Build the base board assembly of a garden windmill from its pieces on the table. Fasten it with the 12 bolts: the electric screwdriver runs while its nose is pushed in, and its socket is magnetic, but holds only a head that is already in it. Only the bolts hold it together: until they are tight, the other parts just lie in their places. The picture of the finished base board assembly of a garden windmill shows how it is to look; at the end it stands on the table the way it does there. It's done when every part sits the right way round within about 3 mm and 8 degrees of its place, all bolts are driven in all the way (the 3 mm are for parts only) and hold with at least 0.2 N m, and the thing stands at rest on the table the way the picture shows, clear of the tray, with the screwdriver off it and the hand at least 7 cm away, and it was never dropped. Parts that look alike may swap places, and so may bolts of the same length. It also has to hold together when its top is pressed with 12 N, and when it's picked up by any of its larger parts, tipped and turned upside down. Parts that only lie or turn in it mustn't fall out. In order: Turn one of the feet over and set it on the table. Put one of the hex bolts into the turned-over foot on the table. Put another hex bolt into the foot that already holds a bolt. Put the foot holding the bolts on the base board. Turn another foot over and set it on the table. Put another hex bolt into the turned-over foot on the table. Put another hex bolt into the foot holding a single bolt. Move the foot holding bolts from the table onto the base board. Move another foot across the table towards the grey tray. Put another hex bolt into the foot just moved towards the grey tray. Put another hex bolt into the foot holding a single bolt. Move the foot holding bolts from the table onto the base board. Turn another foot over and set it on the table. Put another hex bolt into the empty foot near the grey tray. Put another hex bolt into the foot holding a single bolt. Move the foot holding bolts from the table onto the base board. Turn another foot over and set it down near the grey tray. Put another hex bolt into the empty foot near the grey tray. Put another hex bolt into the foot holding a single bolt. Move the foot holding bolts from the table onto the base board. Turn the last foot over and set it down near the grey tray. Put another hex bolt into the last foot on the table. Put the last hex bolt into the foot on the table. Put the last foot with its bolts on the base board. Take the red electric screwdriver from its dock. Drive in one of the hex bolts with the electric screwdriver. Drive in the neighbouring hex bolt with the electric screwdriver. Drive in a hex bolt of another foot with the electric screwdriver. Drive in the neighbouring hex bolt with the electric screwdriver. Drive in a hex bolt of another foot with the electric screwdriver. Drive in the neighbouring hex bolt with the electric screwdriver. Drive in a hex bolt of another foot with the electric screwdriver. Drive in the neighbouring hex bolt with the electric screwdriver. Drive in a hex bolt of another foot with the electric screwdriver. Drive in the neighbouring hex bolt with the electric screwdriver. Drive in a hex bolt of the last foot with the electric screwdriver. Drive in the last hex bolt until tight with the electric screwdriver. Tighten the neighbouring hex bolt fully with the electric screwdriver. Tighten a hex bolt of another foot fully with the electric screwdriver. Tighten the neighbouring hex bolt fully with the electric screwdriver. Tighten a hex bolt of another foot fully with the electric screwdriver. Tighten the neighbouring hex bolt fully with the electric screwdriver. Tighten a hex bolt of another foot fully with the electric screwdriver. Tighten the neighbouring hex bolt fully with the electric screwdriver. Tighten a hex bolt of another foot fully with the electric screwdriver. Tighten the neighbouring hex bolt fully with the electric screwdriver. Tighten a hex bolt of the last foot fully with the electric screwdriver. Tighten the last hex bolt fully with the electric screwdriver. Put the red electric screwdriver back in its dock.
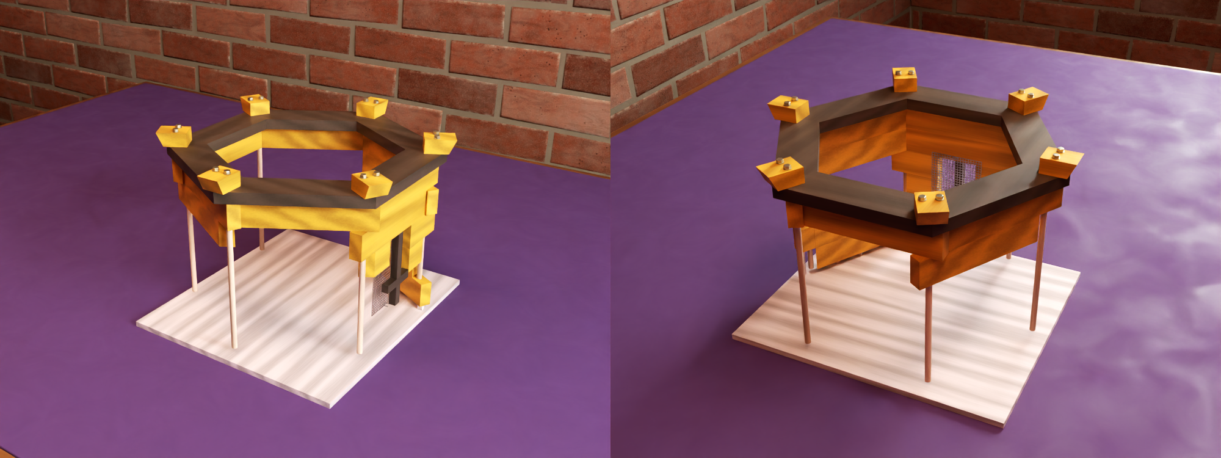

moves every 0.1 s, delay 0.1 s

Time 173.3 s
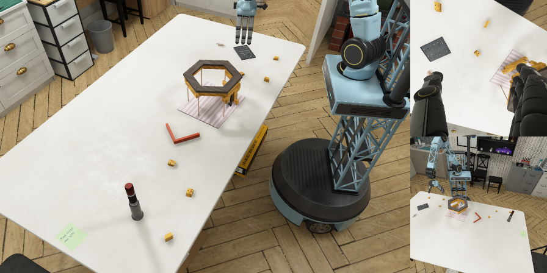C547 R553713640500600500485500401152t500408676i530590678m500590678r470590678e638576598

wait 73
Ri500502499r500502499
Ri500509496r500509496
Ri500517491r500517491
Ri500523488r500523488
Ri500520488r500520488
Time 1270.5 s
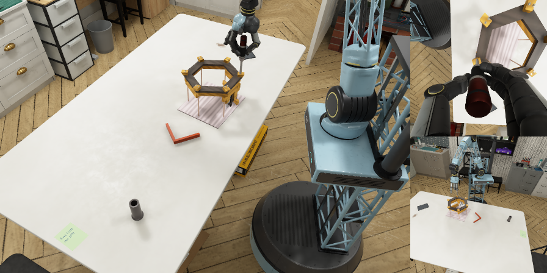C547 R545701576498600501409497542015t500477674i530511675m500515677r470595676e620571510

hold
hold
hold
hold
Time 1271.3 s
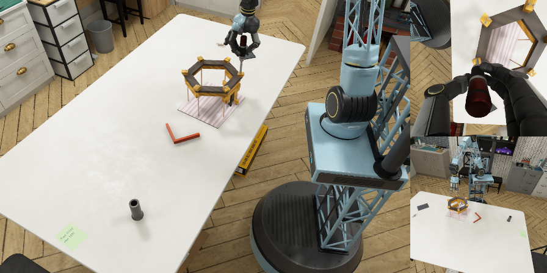C547 R545701576498600501409497542015t500477674i530511675m500515677r470595676e620571510

hold
hold
hold
R501500500
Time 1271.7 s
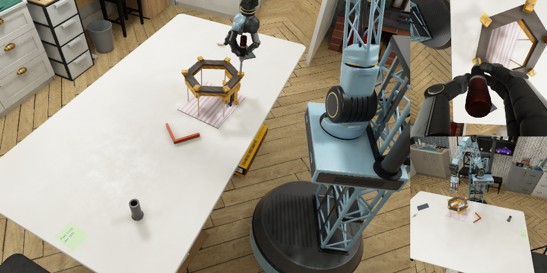C547 R545701576498600501409497542015t500477674i530511675m500515677r470595676e620571510

R500495500
R499489498
R495482492
R490480483
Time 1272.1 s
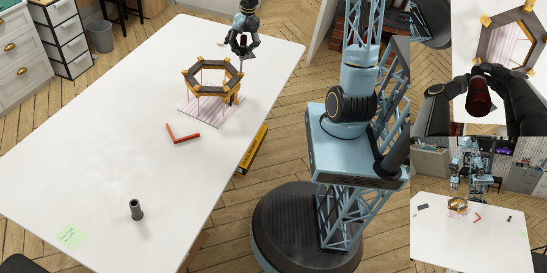C547 R545699576498600501409498542015t500477674i530511676m500515677r470595676e620571509

R482485471
R476492463499499500500
R474498461
R475502464499500501500
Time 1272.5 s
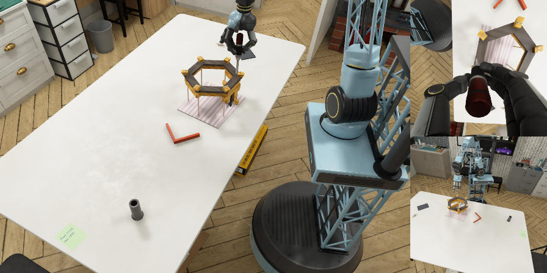C547 R536693563498600500409498541015t500477674i530511676m500515677r470595676e618568500

R479504470
R485505477
R491506486
R495505493e500502506
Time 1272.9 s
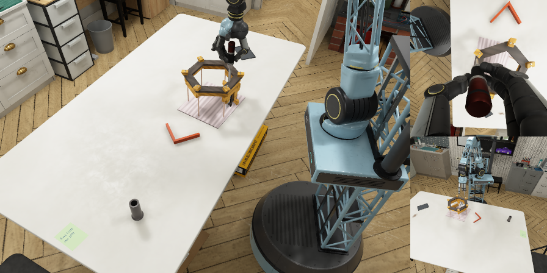C547 R529695553497600500409497542015t500477674i530511676m500515677r470595676e616568499

R498503498
hold
hold
hold
